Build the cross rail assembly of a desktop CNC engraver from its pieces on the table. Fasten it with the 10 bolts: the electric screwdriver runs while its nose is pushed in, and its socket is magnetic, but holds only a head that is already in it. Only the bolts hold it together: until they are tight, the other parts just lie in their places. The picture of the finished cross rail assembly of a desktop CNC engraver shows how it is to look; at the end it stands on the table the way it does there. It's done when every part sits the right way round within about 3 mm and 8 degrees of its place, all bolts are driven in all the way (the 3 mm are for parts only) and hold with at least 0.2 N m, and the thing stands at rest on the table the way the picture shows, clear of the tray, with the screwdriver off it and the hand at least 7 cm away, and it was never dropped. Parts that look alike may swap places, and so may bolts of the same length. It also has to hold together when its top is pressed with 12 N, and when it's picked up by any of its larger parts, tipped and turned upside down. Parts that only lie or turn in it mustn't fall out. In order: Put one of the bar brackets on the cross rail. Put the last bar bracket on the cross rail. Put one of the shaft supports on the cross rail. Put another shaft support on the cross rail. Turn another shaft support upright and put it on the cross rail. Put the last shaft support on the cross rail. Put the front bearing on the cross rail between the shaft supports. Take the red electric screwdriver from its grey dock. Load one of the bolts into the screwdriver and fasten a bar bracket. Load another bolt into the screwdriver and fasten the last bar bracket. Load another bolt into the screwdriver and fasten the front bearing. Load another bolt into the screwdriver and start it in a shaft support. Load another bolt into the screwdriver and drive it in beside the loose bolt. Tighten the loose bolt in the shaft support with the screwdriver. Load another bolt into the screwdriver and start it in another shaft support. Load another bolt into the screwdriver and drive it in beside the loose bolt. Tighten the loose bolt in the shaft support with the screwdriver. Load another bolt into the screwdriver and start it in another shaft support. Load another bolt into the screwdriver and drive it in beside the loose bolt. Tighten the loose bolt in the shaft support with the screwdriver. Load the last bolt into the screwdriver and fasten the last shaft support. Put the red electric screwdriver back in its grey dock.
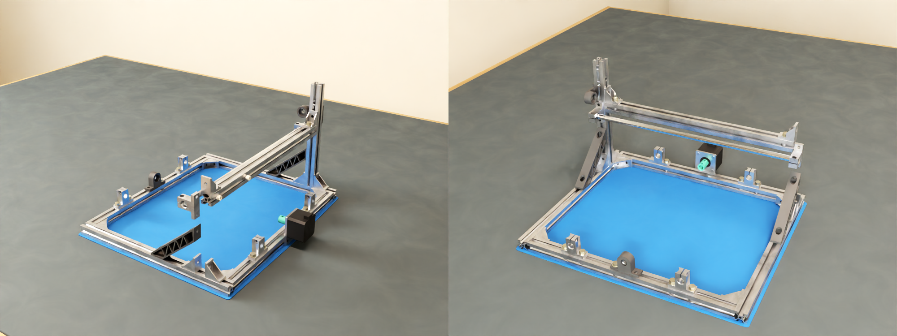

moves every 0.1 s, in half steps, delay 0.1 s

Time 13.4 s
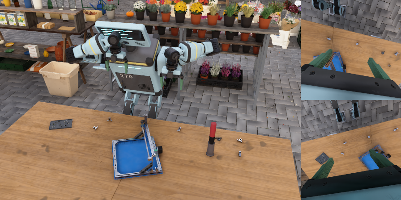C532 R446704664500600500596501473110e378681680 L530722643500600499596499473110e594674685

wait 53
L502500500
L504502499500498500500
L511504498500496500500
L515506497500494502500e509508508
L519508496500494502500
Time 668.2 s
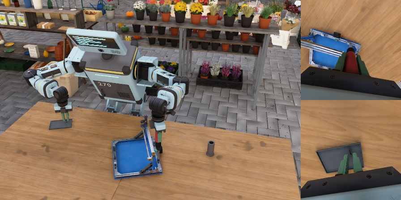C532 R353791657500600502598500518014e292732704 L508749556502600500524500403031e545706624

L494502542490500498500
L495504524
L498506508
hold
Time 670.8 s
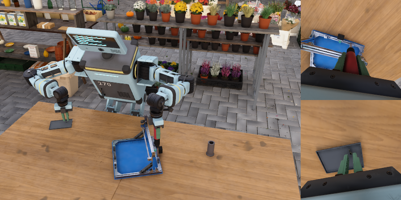C532 R353791658500600502598500518014e292732704 L507752563503600494524493403031e550707628

hold
hold
hold
hold
hold
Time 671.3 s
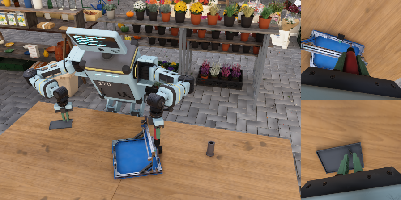C532 R353791658500600502598500518014e292732704 L507752563503600495524494403031e550707628

hold
L500500502
L500504502
L500510502
L500498500
hold
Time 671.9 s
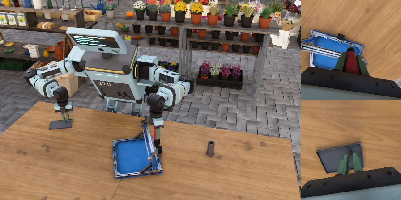C532 R353791658500600502598500518014e292732704 L507752563503600495524494403031e550708628

hold
hold
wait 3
L500500502
L498502502
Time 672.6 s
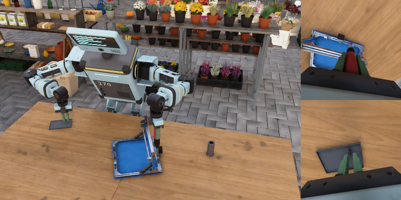C532 R353791657500600502598500518014e292732704 L507752563503600495524494403031e550708628

L500506502
L500508500
L500510500
L500508500
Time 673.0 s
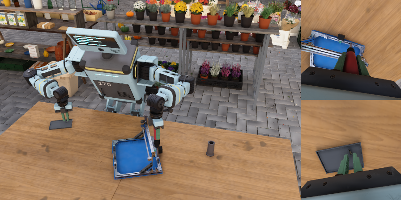C532 R353791658500600502598500518014e292732704 L507754563503600495524494403031e550708628

L502506500
L500498500
hold
hold
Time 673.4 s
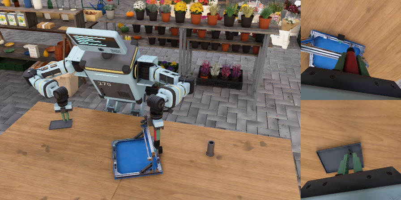C532 R353791658500600502598500518014e292732704 L507754563503600495524494403031e550708628

hold
hold
hold
hold
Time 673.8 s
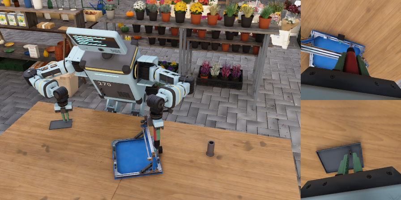C532 R353791658500600502598500518014e292732704 L506754563503600495524494403031e550708628

L500504500
L500510500
L500514500
L500514500
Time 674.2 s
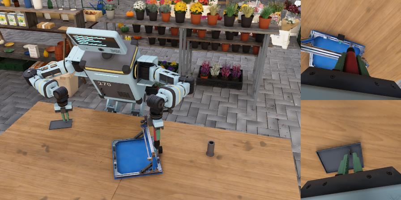C532 R353791658500600502598500518014e292732704 L506754563503600494524494403031e550709628

hold
hold
L500504500
L498500502
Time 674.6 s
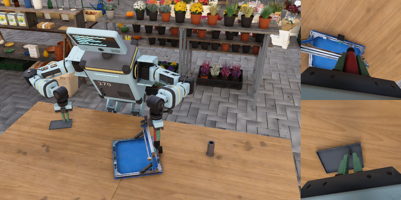C532 R353791658500600502598500518014e292732704 L507755563504600494524493403031e550709628

L498498502
hold
hold
hold
